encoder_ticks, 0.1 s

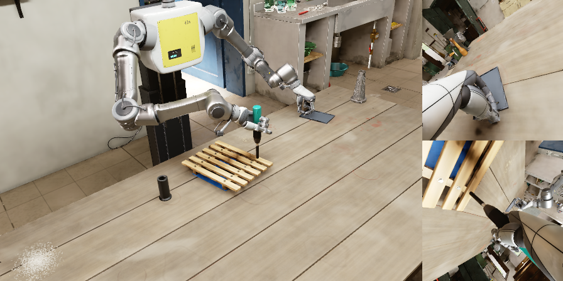R joints 43 37 -49 103 63 -37 -111, 721 -13 181, 86 44 -24, -51 73 -47, 0, tips 25 83 119, 25 77 90, 6 49 77, -12 46 76. L joints -7 46 -16 115 10 -69 58, 493 461 8, 0 0 -100, -90 -44 0, 0, tips 19 -44 121, 20 -58 122, 7 -48 69, -11 -45 61. Torso joints 746. Base. Camera 1603 -912 876, -71 50 -50, 61 79 -7
2539,2467,1487,3216,2763,1622,780,0,25,83,119,25,77,90,6,49,77,-12,46,76,1967,2571,1862,3358,2161,1266,2713,0,19,-44,121,20,-58,122,7,-48,69,-11,-45,61,746,0,0,2048

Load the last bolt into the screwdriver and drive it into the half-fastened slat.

2542,2470,1488,3221,2766,1615,785,0,28,96,109,25,75,87,6,49,74,-12,47,73,1968,2580,1860,3367,2165,1260,2720,0,19,-51,119,21,-51,119,7,-48,68,-11,-47,60,747,0,0,2048
